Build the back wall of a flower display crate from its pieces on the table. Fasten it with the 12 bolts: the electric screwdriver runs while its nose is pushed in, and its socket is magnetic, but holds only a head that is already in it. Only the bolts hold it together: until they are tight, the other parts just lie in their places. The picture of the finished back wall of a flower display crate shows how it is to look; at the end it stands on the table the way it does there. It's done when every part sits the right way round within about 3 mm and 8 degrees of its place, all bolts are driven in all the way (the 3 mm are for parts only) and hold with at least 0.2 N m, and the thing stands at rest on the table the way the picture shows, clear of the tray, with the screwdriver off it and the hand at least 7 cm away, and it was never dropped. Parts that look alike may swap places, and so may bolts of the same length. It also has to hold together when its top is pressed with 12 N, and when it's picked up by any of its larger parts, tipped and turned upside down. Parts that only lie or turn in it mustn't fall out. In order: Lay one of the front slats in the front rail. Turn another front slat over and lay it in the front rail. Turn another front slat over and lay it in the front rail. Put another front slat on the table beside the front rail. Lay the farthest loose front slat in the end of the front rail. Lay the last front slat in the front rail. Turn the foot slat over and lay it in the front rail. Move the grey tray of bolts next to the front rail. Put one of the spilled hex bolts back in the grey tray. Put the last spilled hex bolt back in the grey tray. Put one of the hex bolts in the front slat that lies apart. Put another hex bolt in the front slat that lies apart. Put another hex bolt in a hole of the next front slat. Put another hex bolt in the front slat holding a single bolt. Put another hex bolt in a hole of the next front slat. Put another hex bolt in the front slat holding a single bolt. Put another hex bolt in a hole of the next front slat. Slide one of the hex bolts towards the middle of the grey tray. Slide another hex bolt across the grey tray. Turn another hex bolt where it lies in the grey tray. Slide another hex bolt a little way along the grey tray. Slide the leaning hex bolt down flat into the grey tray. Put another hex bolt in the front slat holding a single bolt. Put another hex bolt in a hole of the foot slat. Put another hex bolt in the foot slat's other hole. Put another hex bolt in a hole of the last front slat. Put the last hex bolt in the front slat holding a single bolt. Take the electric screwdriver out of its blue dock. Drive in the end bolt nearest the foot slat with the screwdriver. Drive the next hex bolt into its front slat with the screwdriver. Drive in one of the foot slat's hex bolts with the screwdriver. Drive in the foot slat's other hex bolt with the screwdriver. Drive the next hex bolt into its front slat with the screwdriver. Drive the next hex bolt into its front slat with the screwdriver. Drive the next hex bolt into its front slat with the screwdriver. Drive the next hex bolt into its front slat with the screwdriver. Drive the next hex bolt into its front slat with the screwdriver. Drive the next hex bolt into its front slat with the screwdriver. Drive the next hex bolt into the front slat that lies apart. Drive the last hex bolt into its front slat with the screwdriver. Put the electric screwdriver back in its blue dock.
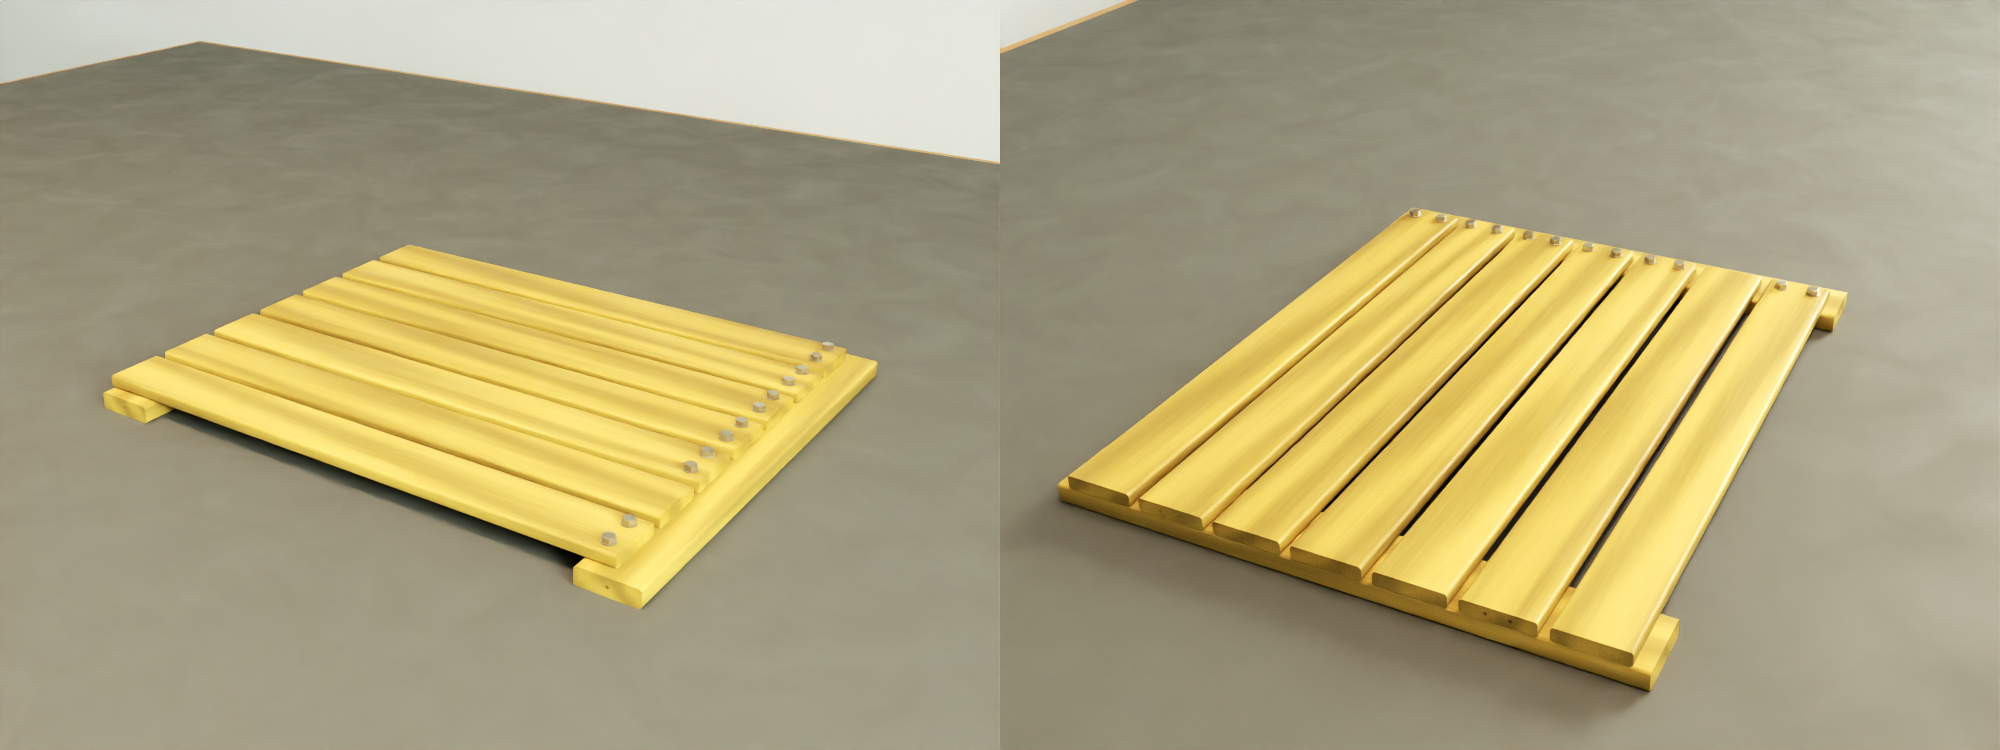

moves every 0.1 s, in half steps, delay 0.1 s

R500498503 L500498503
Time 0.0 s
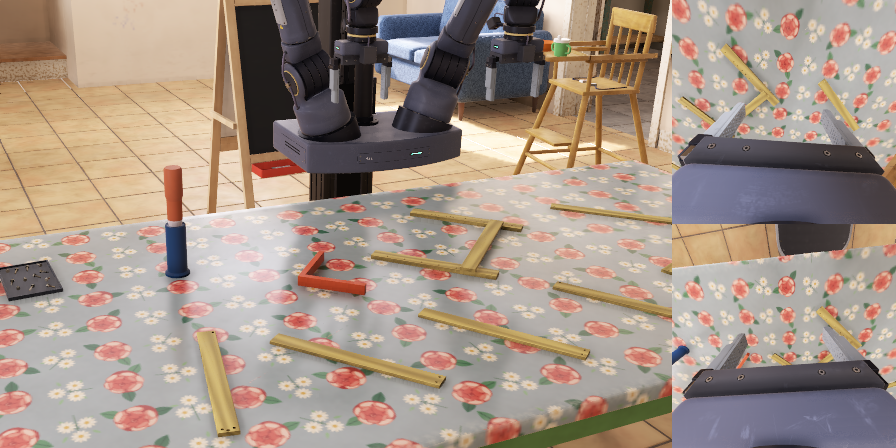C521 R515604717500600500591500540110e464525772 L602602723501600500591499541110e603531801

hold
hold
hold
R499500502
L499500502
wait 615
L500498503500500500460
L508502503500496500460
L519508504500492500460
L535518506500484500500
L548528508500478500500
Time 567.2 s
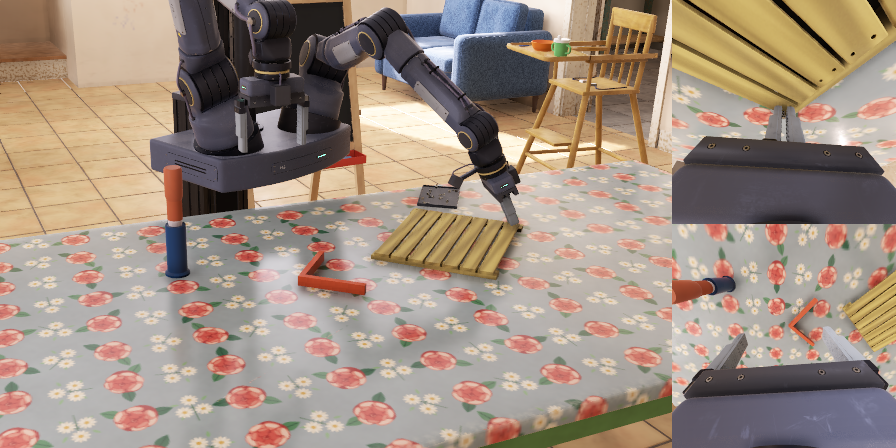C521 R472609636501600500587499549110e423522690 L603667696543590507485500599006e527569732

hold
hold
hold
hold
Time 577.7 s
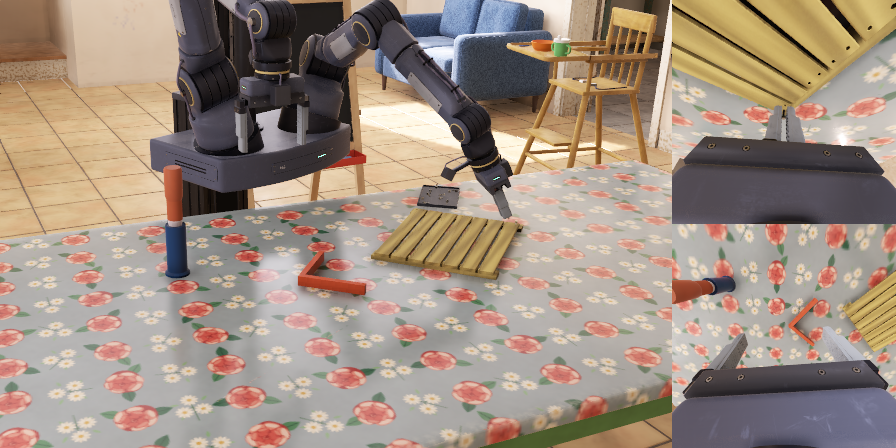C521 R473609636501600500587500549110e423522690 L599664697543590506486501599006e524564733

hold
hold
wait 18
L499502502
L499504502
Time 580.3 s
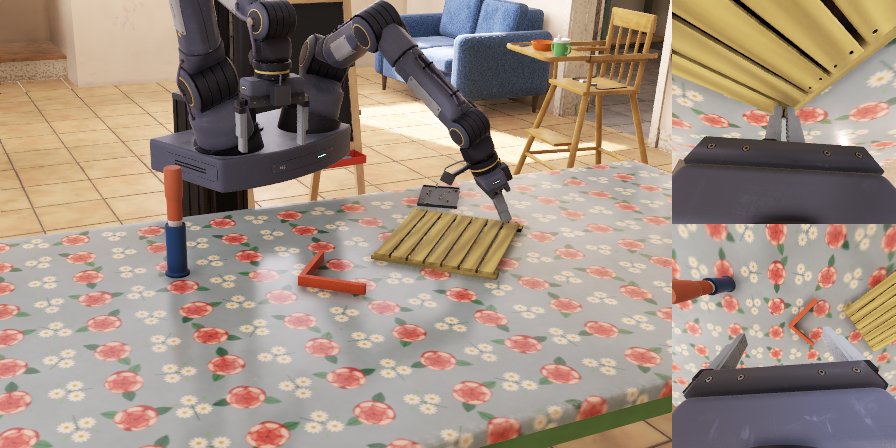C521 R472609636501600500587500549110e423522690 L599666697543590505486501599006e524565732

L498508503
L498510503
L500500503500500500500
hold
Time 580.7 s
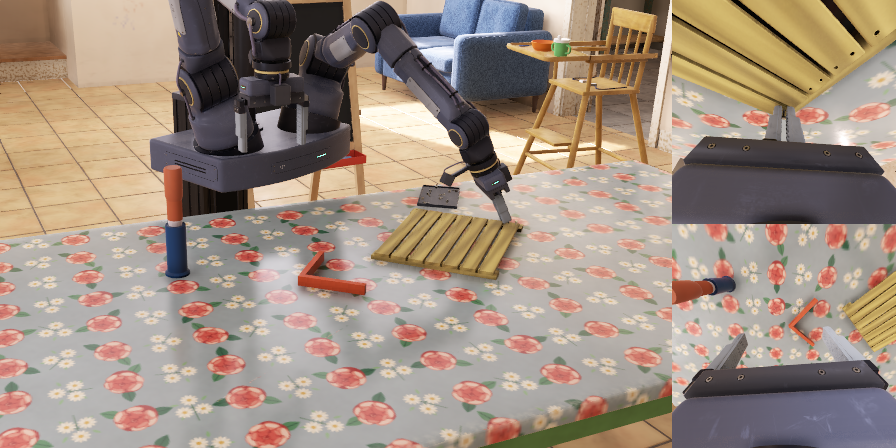C521 R472609636501600500587499549110e423522690 L599666697544589505486501599006e524566732

hold
hold
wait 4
L498500503500500503500
hold
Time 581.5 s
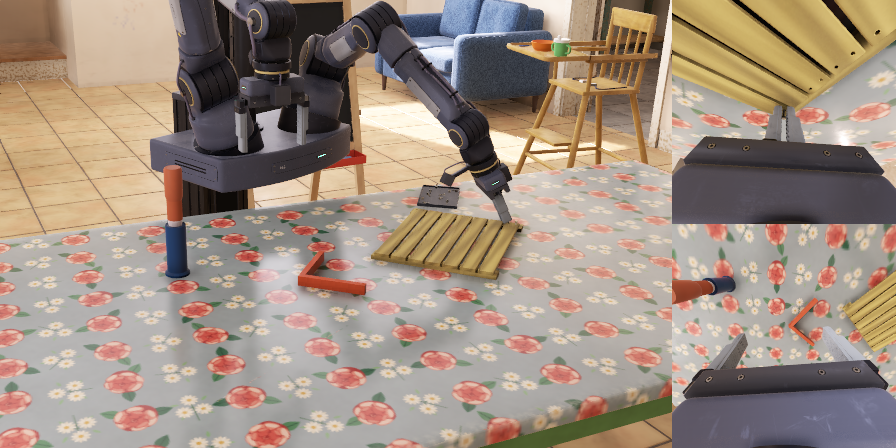C521 R472609636501600500587500549110e423522690 L599666697544590505486501599006e524565732

L498500503
hold
L499502502
L500502503
hold
L500504503
hold
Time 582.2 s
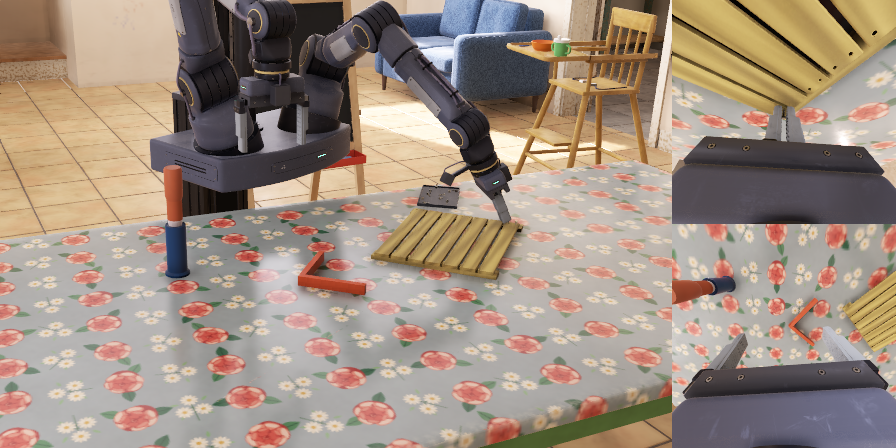C521 R472609636501600500587499549110e423522690 L599666697544590505486501599006e524565732

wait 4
L500506503
L500508503
L500510503
L500500503500500500500
hold
hold
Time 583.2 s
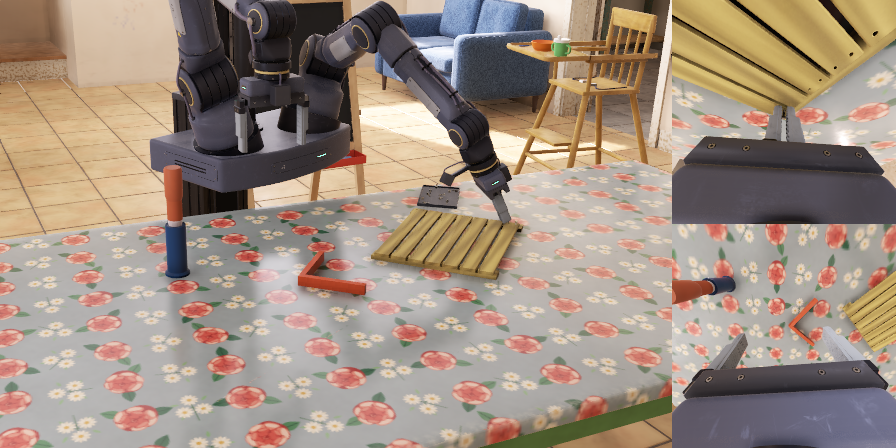C521 R473610636501600500587500549110e423522690 L599666697544590505486501599006e524566732

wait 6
L500498503
hold
L500500503
hold
hold
hold
hold
L498500503499500502500
L499500502
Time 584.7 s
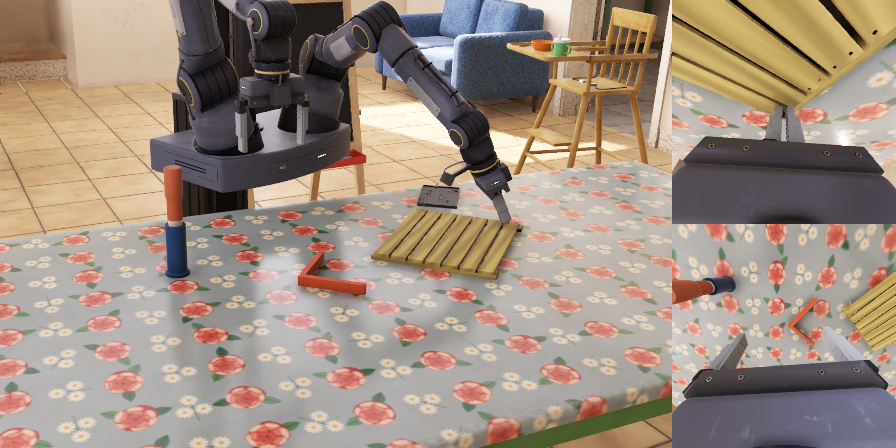C521 R472609636501600500587499549110e423522690 L599666697544590505486501599006e524565732

hold
L499502502
hold
L499506502
L499508502
L500498503500500500500
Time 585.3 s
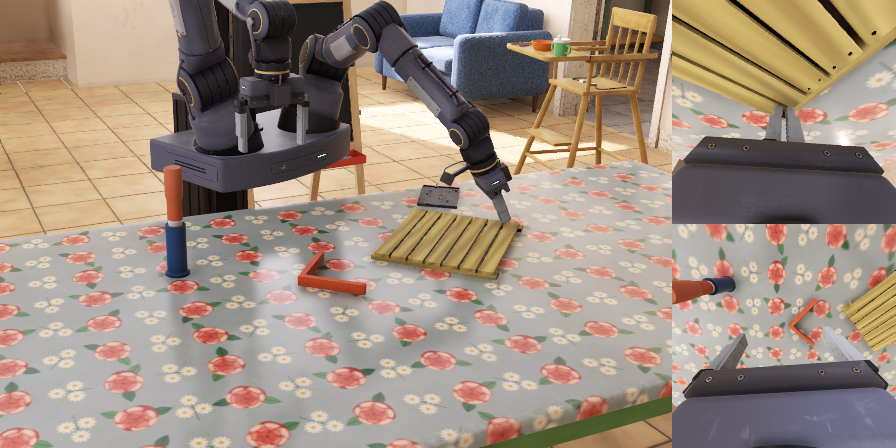C521 R472609636501600500587499549110e423522690 L599666697544590505486501599006e524565732

hold
L500498503
hold
hold
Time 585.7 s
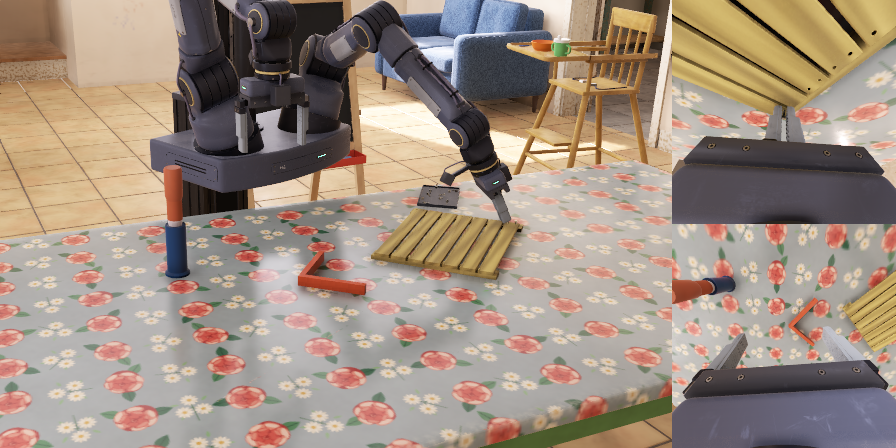C521 R473609636501600500587500549110e423522690 L599666697543590505486501599006e524565732

hold
hold
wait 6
L502500501
hold
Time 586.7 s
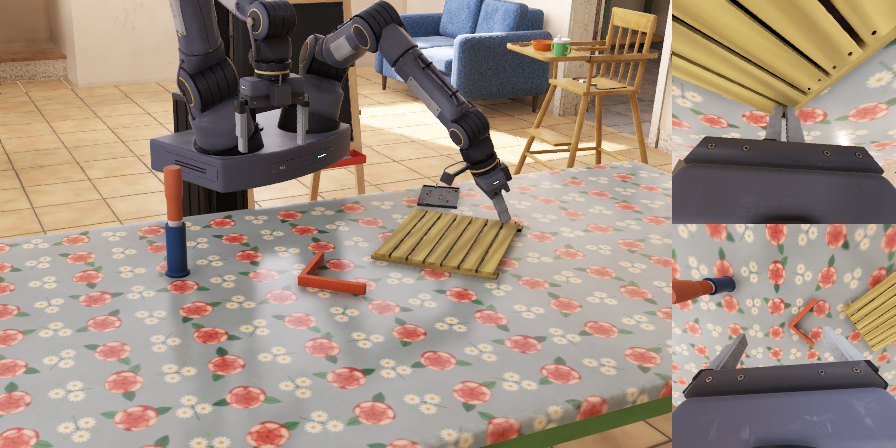C521 R472609636501600500587500549110e423522690 L599666697544590505486501599006e524565732

hold
L500500503
L499498504
L498498506
hold
L498500503
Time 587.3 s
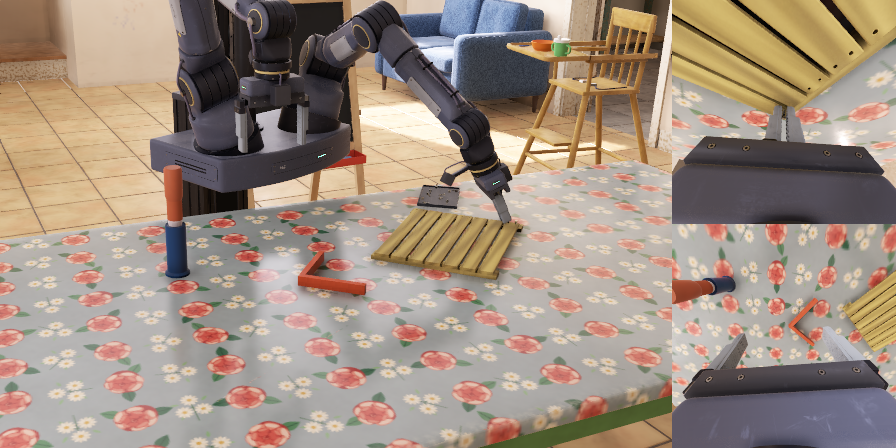C521 R472609636501600500587500549110e423522690 L599666697544590505486501599006e524565732

L497500500
L498500499
hold
L501500498
